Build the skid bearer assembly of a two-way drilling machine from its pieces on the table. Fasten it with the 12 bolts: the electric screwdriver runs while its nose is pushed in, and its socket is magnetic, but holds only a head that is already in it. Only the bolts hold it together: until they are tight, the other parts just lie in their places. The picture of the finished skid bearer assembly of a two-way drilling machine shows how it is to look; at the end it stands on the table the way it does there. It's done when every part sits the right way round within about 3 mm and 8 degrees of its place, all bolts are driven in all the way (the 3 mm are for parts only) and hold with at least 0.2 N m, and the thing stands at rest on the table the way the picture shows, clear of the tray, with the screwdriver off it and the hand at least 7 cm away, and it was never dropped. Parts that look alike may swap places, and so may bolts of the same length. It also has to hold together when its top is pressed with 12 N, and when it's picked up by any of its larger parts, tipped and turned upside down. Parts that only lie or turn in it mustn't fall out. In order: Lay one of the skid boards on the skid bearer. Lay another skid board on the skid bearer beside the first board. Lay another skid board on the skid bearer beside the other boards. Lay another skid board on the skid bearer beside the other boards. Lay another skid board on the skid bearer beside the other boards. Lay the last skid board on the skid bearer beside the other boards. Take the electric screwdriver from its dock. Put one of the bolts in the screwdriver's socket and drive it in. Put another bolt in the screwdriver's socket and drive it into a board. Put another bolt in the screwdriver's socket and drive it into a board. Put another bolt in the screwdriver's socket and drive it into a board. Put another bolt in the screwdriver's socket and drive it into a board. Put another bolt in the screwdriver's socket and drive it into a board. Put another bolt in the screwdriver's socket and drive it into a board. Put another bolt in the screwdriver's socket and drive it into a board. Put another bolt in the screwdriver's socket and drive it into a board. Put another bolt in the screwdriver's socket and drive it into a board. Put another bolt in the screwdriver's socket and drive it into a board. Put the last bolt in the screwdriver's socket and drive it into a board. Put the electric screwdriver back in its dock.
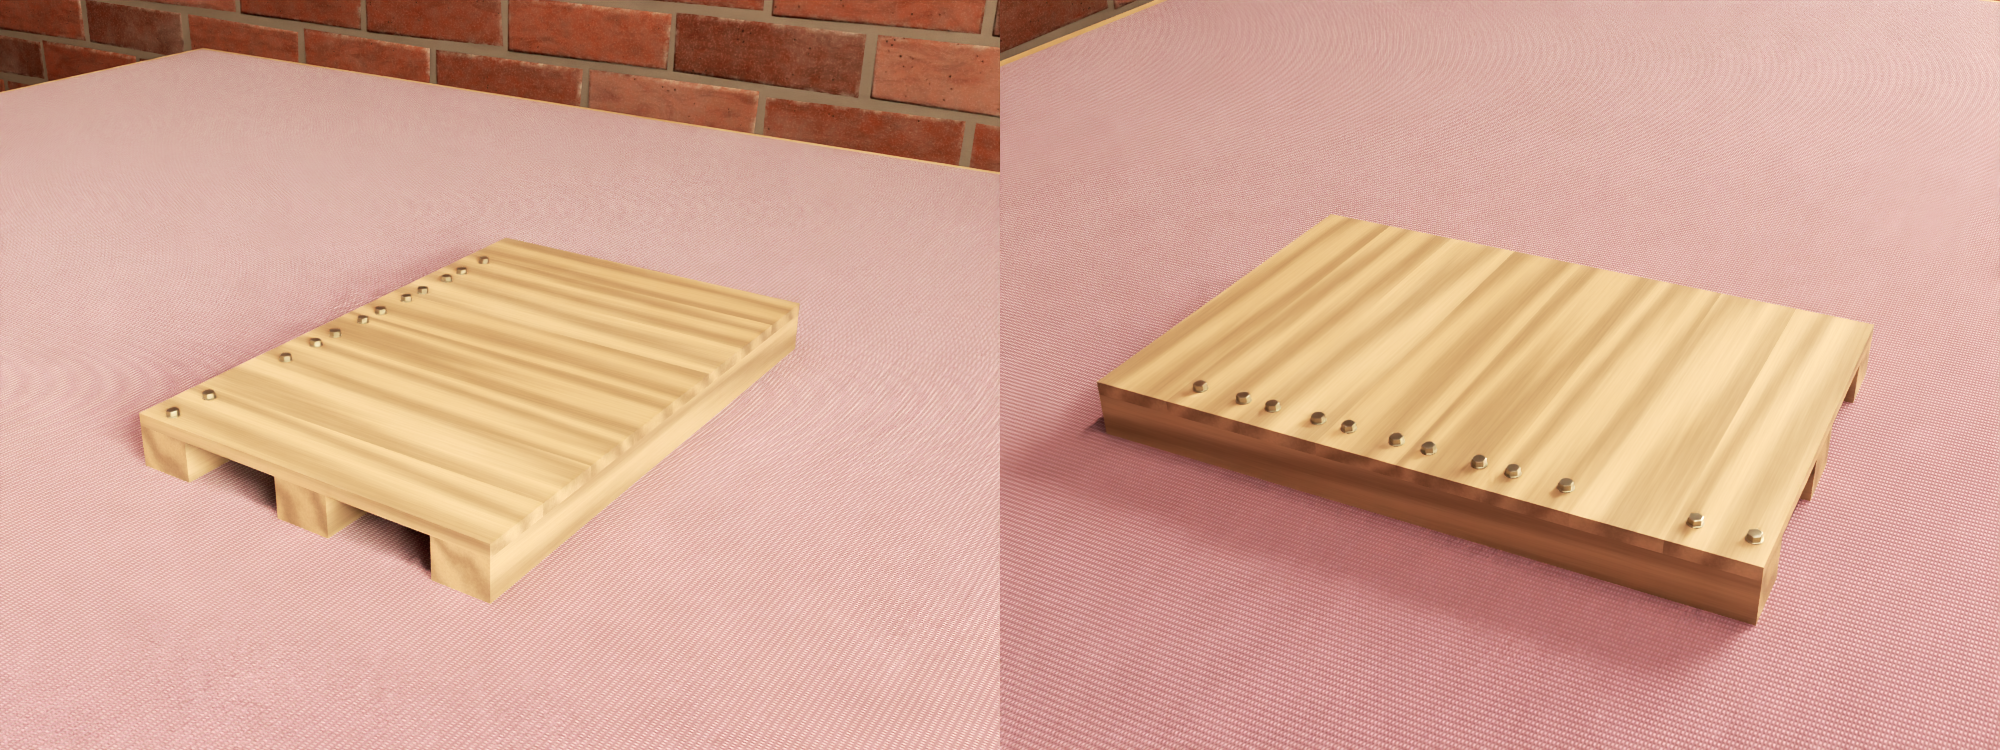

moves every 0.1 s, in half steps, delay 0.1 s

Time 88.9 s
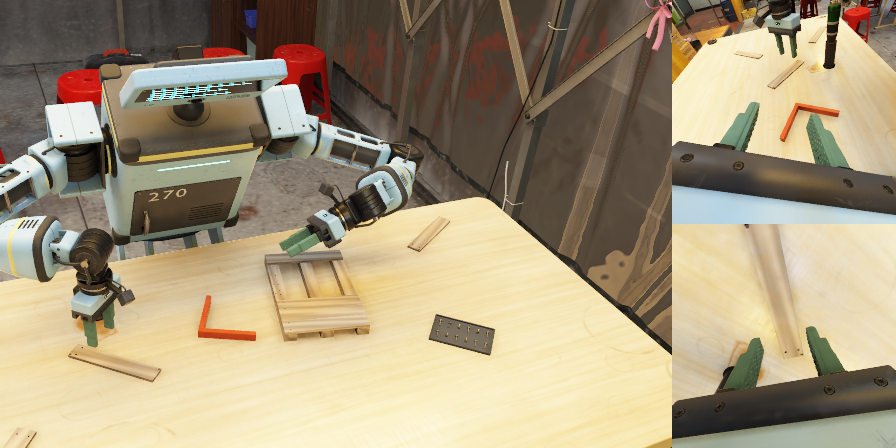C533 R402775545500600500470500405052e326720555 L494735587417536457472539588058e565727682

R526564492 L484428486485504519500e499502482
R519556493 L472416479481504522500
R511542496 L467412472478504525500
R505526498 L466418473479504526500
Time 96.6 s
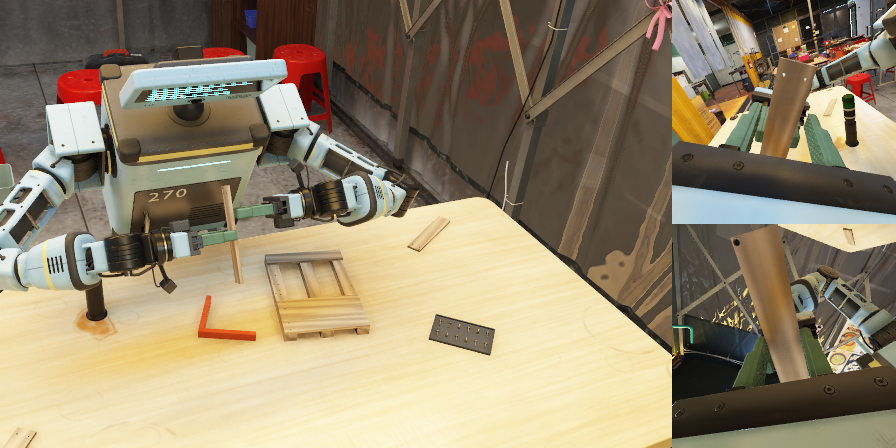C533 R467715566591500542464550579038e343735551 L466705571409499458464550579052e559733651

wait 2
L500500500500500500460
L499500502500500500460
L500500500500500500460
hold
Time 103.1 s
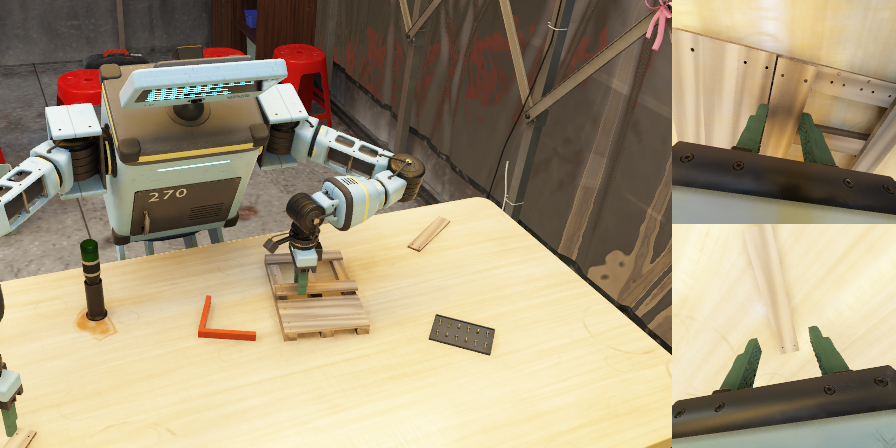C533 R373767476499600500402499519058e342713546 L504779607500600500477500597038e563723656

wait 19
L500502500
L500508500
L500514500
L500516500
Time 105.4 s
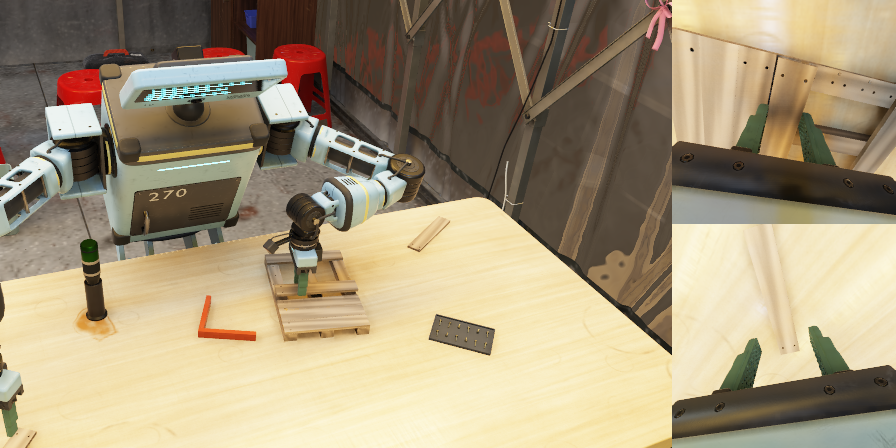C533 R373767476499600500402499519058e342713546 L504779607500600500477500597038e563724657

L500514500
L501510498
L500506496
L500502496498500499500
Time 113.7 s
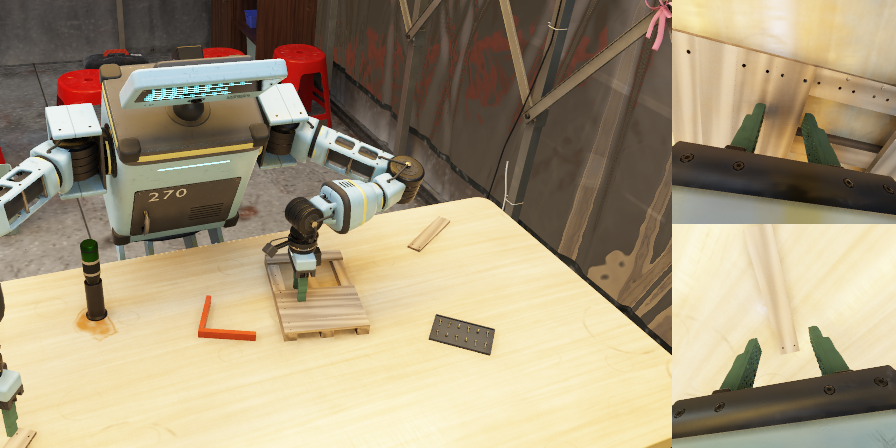C533 R373767476499600500402499519058e342713546 L504783607501600494477506597045e563726658

R501510503 L503492499
R502524505 L507482499
R505544509 L519470502502500501500
R508560512 L534464502
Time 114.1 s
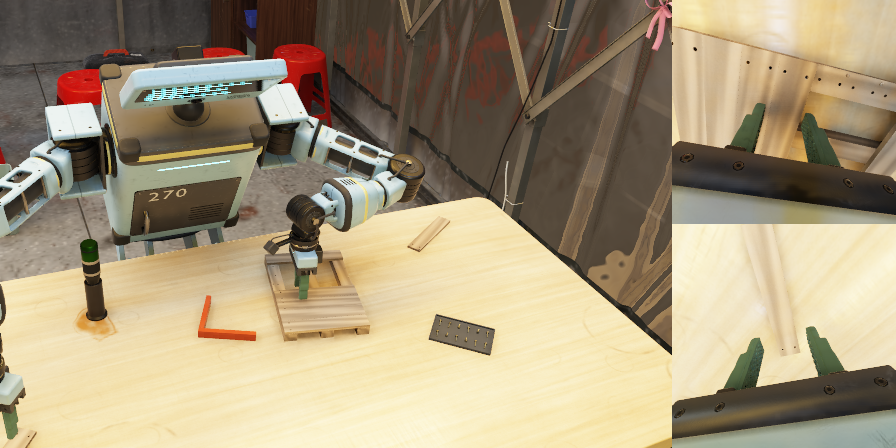C533 R373773477499600500402499519052e341715547 L506779607501600495477505597045e564724660

R509564513500498500500 L556458502502500501500
R506560511 L574456501504500500500
R503550508 L588456501504500500500
R503538503 L591458502505500503500
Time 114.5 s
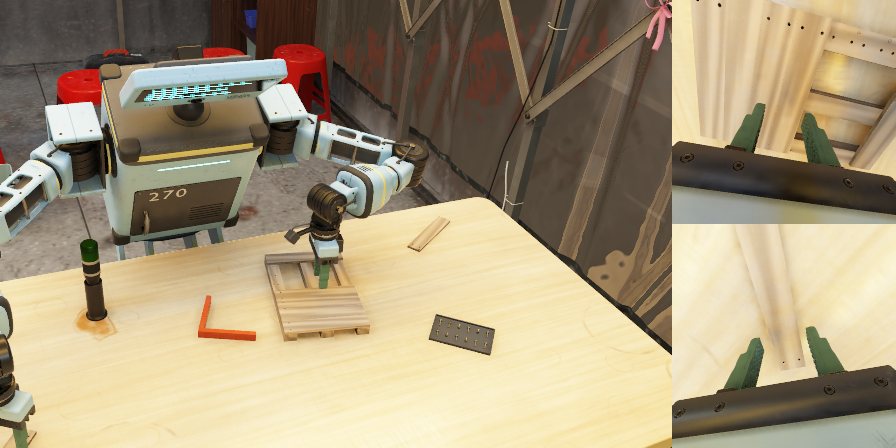C533 R374784479499600500402499518052e341720547 L518771607501600497478503597045e566719667

R502522501 L584462503
R500512500e497498501 L572470502503500499500
L550478501503500499500e501484518
L531484499
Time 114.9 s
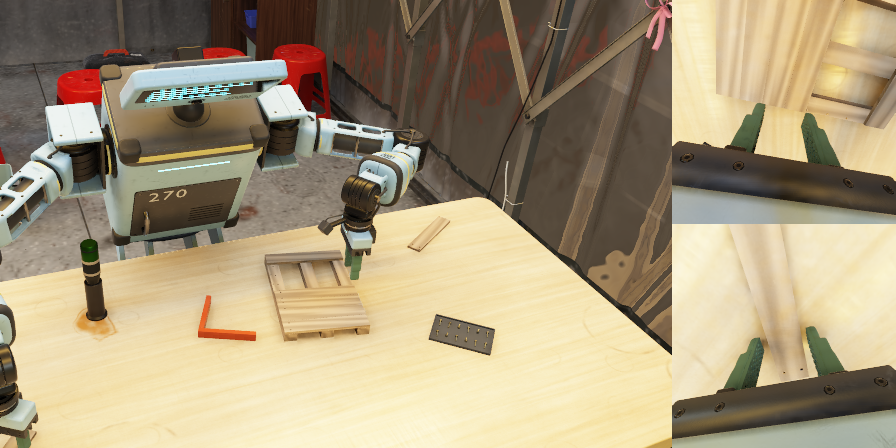C533 R375789480499600500402499518052e341721548 L536763608500600500478500597045e568713678

R500498500 L515492500
L504500502
hold
R500500500500500500460
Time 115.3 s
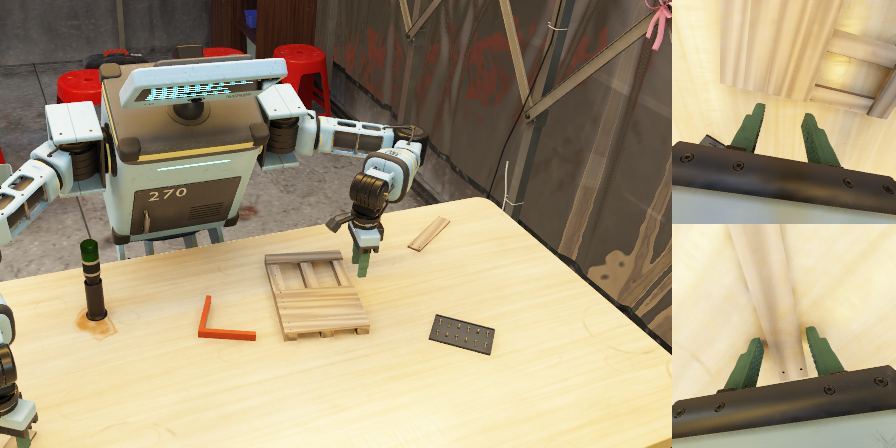C533 R375789480499600500402499518052e341721548 L538762608500600500477500597045e567712679

R500500500500500500460
R500500500500500500460
R500500500500500500490
R500500500500500500490
R500500500500500500490
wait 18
R500498500 L503500503500498500513
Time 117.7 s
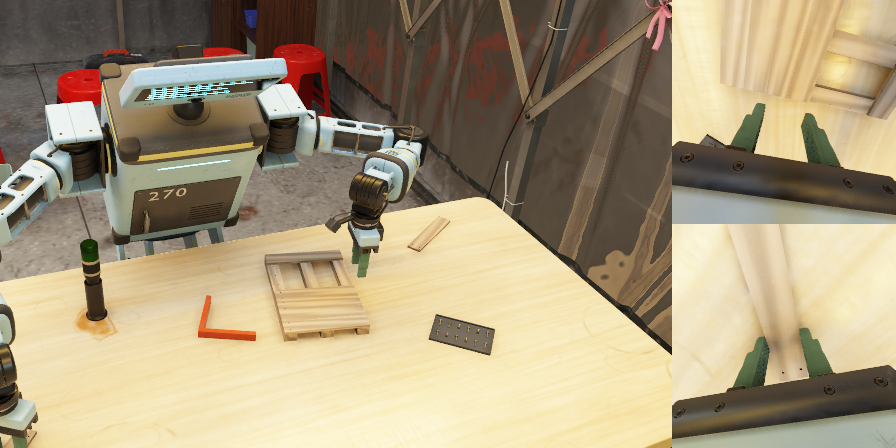C533 R375789480499600500402499518038e341721548 L538762608500600500477500597045e567712679

R500490500 L511502509500494500500
R500478500 L523504522500488500500
R504466502 L539504540500478500500
R512460508500494500500 L552506555500470500500
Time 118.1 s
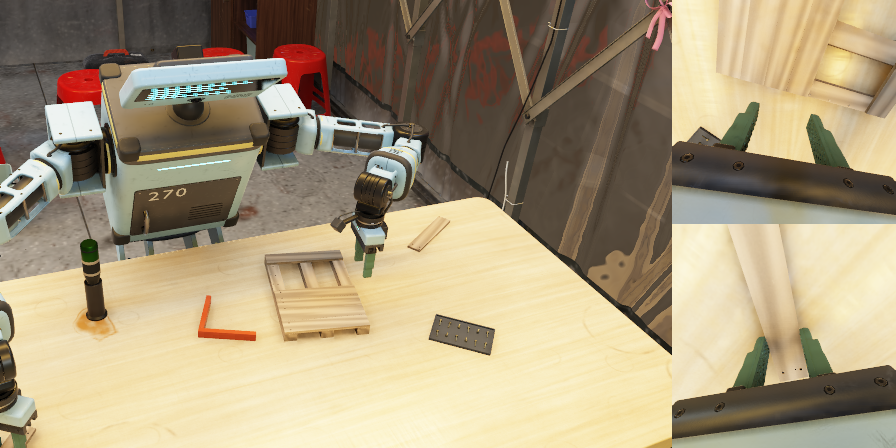C533 R375784480499600500402499518038e340719548 L543762612500600500468500595058e567711686

R526460521500488500500 L565508565500466500500
R541468534501480498500 L571510570500462500500
R558478546501472498500 L575508572502460501500
R571488557500466500500 L577508573500460500500
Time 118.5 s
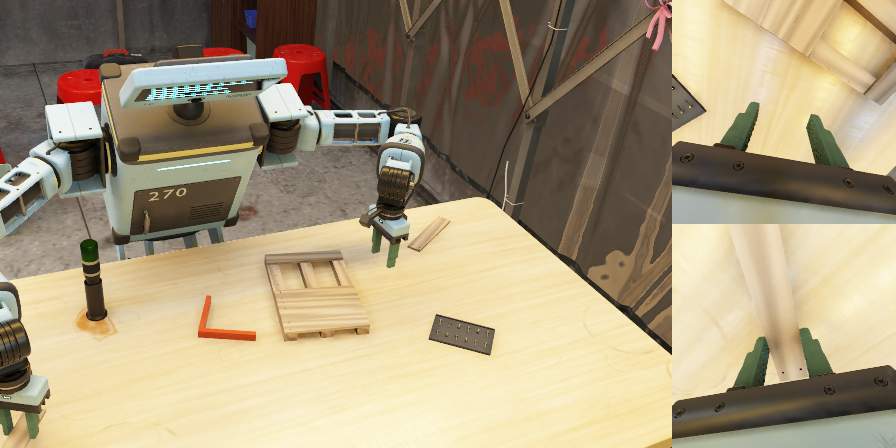C533 R382778485500600500400500507038e338717548 L556764625500600500446500584058e565709700

R577496562500464500500 L576512570500460500500e473488569
R578498565500462500500e509500495 L571512566501460498500
R577498566502460501500 L563510560501466498500e478492543
R576496564503462499500 L551508548500472500500
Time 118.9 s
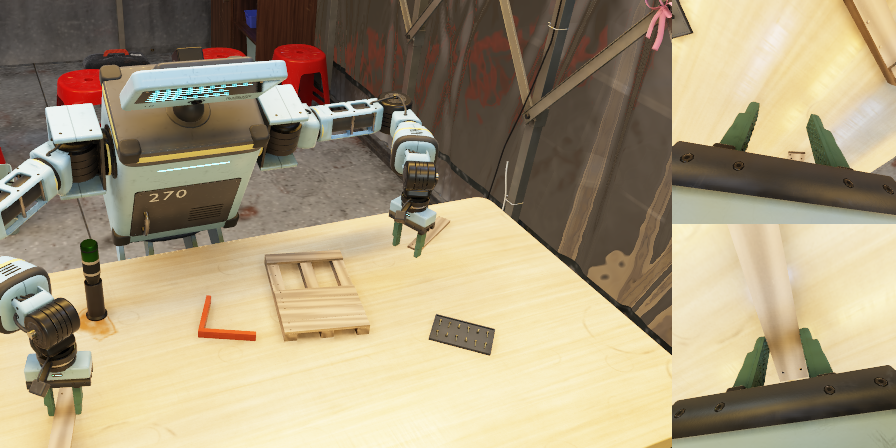C533 R398776499500600499402499479038e338718548 L572766640500600500423500564058e559705715

R574500565503462499500 L533506533500480500500
R576496564500462500500e533496491 L519500520500488500500
R577498566500462500500 L509500509e498500504
R578500565500462500500 L504502502
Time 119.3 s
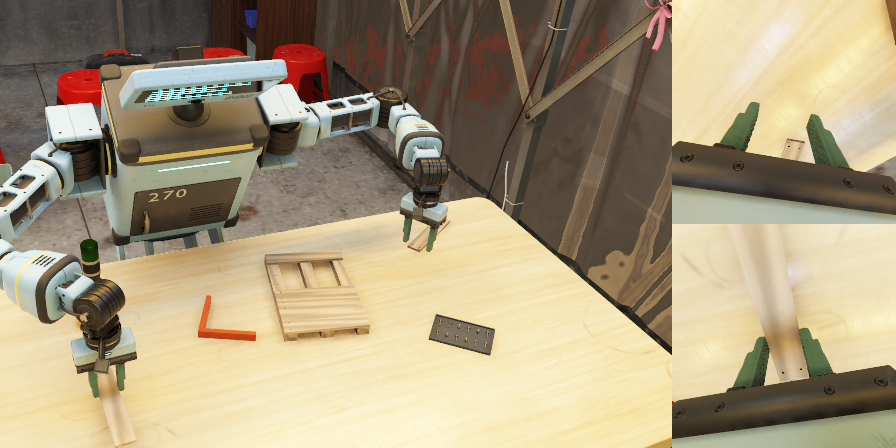C533 R417776515500600499414500448038e347718545 L579767647499600499416500554058e556704720

R579502567500460500500
R579496567501460498500e556498488
R577498566501462498500
R578498565500462500500
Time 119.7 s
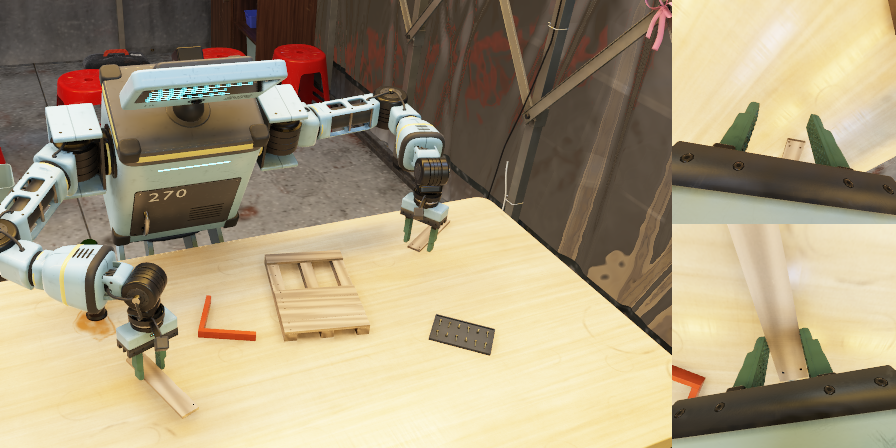C533 R434776529500600500434500425038e358719543 L579767646500600500416500554058e556704720

R577500566500462500500
R578498565500462500500
R578498565500462500500e577498500
R580500565500462500500
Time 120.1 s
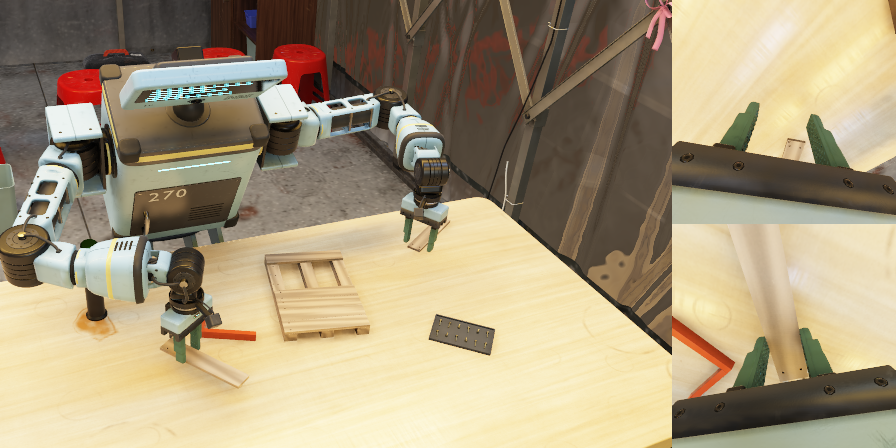C533 R449776542500600500455500411038e370720542 L579767646500600500416500554058e556704720

R580500565501462498500
R580498565501462498500
R577496566500462500500e583494521
R577496568500462500500
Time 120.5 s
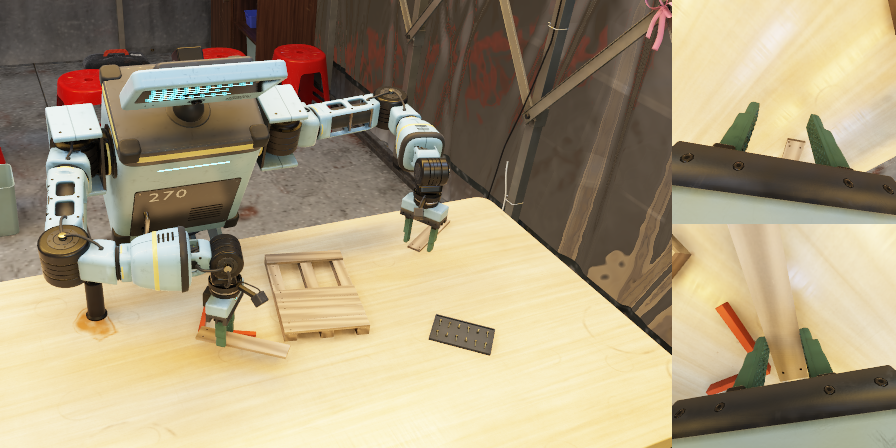C533 R469775558500600500486500401038e393719546 L579767646500600500416500554058e556704720

R577498566501462498500
R573502562501464498500
R564500552498466499500
R553500542498472499500
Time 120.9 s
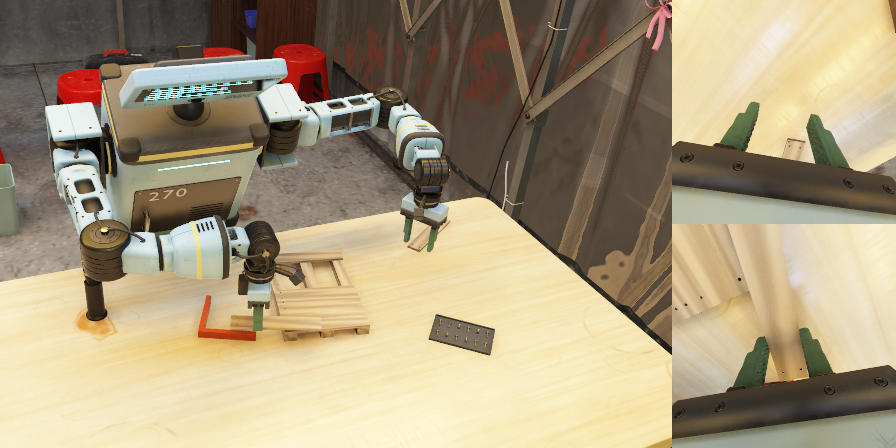C533 R485775571500600500514500401038e410720553 L579767646500600500416500554058e556704720

R537500530500482500500
R522500519501490498500
R509500509501496498500
hold
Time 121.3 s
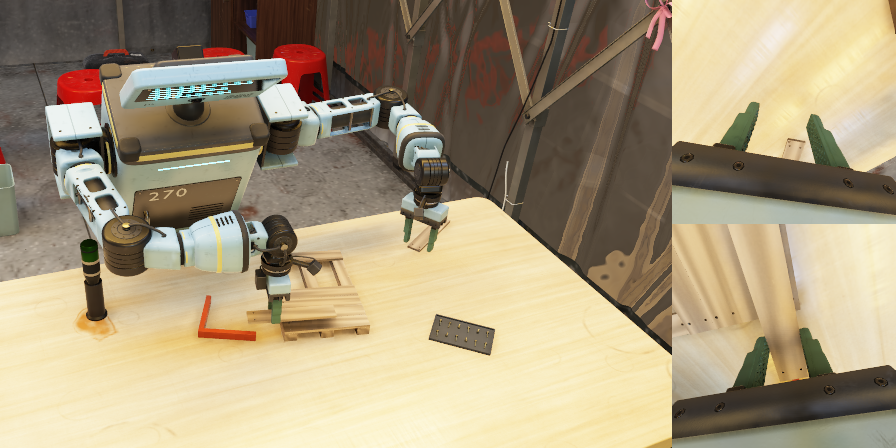C533 R490775576500600500523500403038e415720556 L579767646500600500416500554058e556704720

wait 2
B499501500
B495505500
B487511500
B478519500
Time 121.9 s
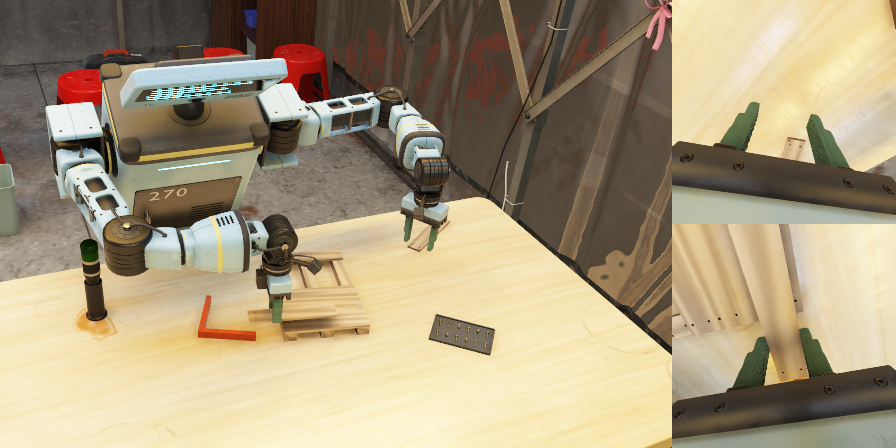C533 R491775578501600500523500403038e416720559 L580767649500600500416500554058e557704723

B470526500
B466530500
R501498503 B464532500
B464532501
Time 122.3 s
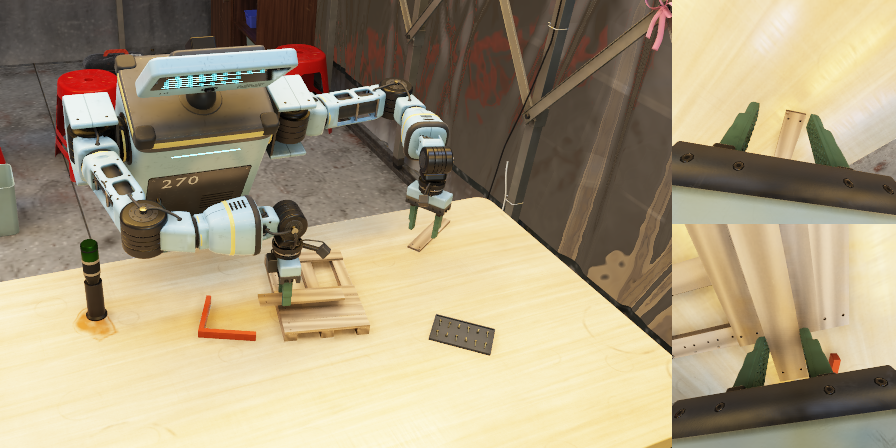C533 R497775597500600500523500403038e422720577 L585767668500600500416500554058e562704741

B466529501
B470525500
B477520500
B486513500
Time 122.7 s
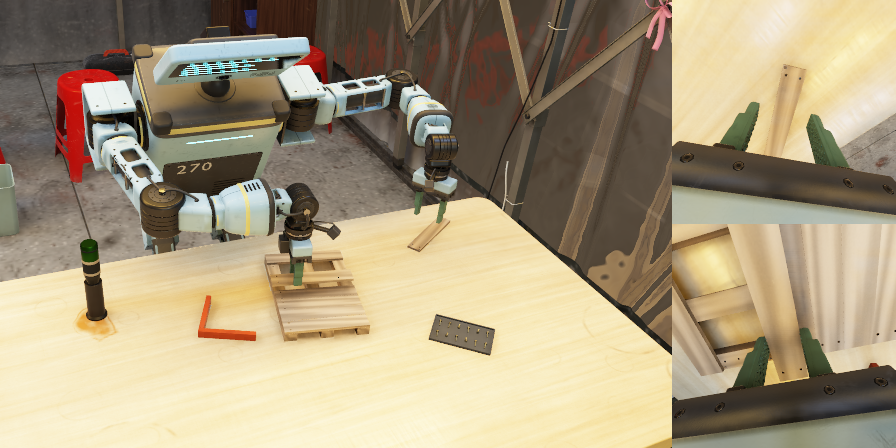C533 R501775613500600500523500403038e426720591 L590767684499600499416500554058e566704755

hold
hold
hold
hold
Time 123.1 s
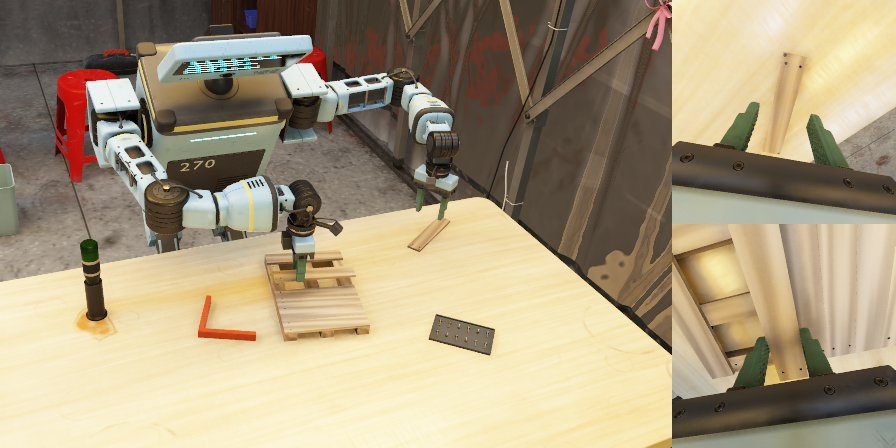C533 R502775615501600500523500403038e427720596 L590767686500600500416500554058e568704760

hold
hold
hold
hold
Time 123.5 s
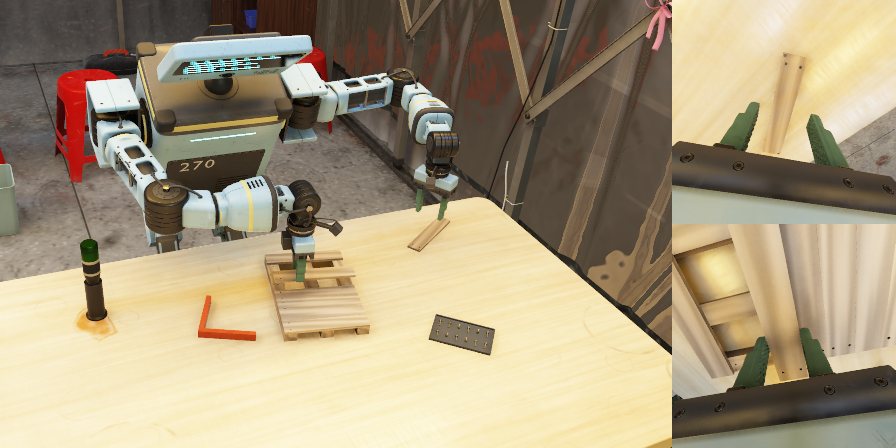C533 R502775616500600500523500403038e427720596 L590767686500600500416500554058e568704760

hold
hold
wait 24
R499510502
R500520504
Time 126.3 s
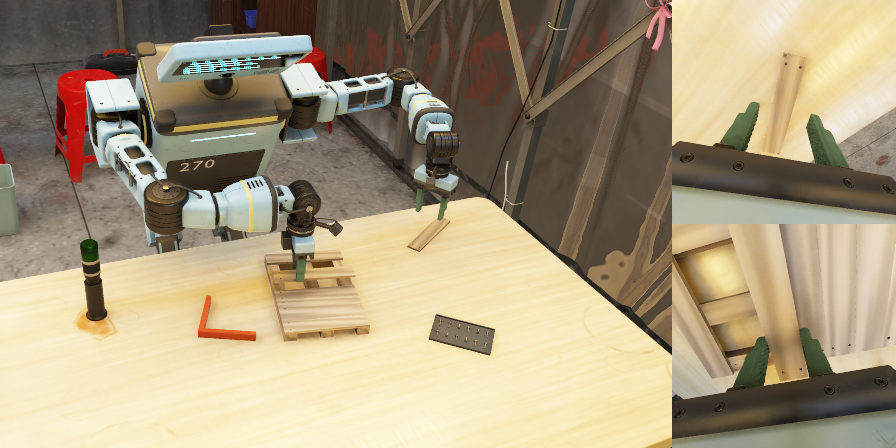C533 R502776616500600500523500403038e427720596 L590767686500600500416500554058e568704760

R499528506
R497530505
R497522503
R498512499
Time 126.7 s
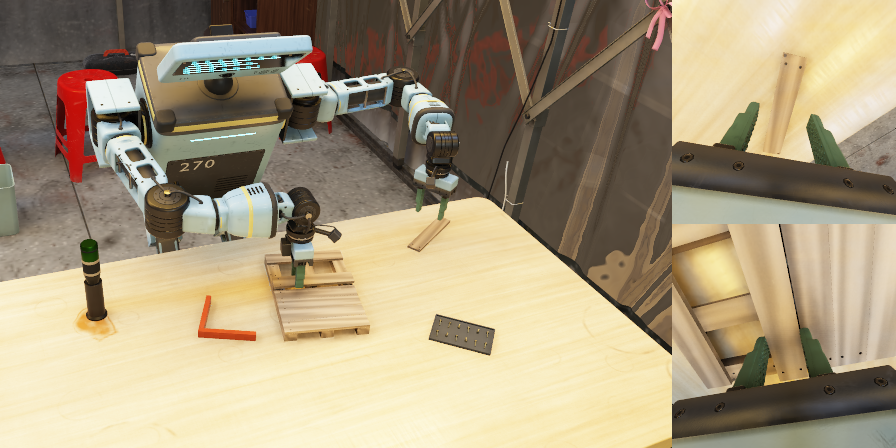C533 R502782617500600500523500403038e427723596 L590767686500600500416500554058e568704760

R500506496496500500500
R502504496490500498500
R501500498488500497500
R500500500490500498500
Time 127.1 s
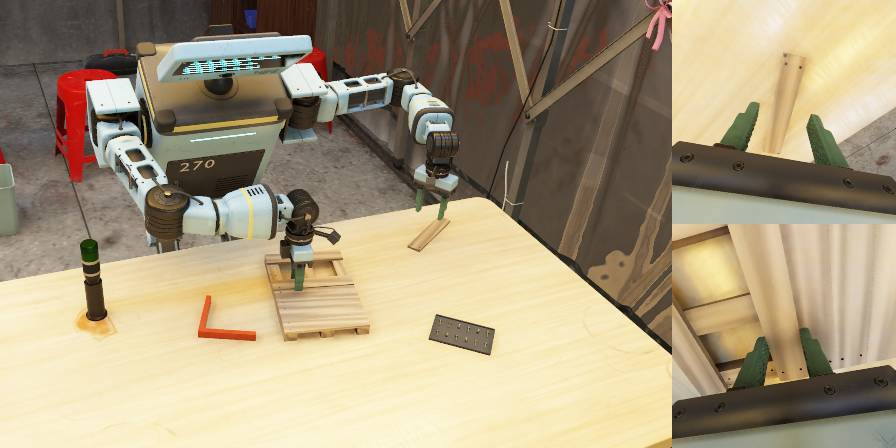C533 R502783616501600495523495403038e427723596 L590767686500600500416500554058e568704760

hold
hold
hold
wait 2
R500500500500500500514
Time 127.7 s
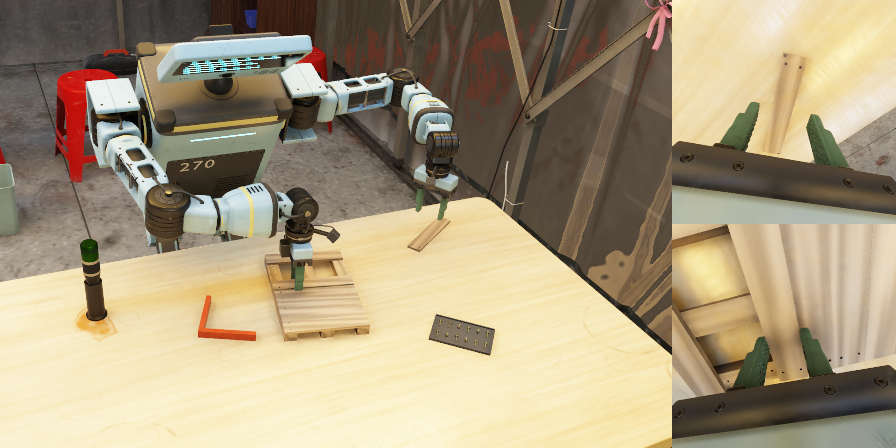C533 R502783616502600492523492403038e427723596 L590767686500600500416500554058e568704760

R500500500500500500507
hold
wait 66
R500498500 L501504503500500500494
R500490500 L504510506
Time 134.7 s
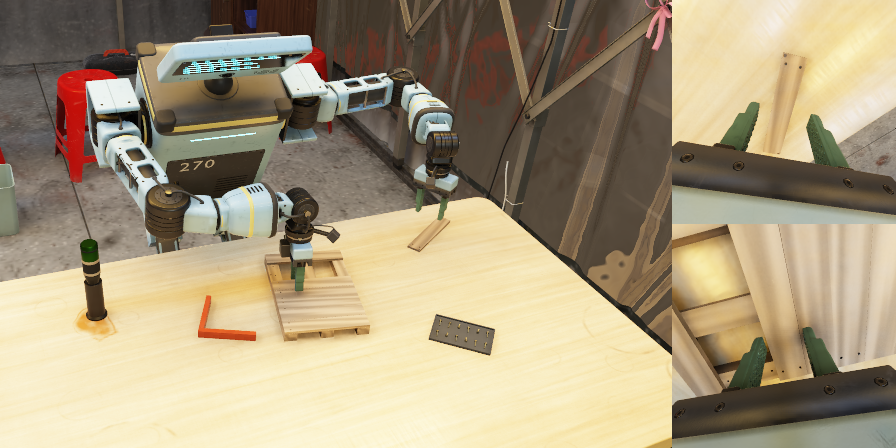C533 R502783616502600492523492403045e427723596 L590767686500600499416500554058e568704760

R498478499501500498513 L508522512
R495460497503500493500 L511536518
R486444496506498487500 L515546525
R477428492509498480500e442474462 L516550527
